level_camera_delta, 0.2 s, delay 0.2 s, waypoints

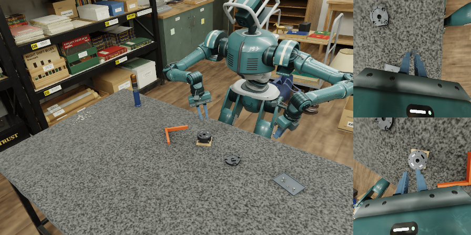R 86 761 1171, 19 97 -16, -98 17 -12, 20. L 407 768 987, -24 95 20, 81 9 57, 13. Base. Camera 1671, -4 54 84, 100 7 0

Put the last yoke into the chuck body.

R508484502477441501500 L420475548515489512487 B500500500
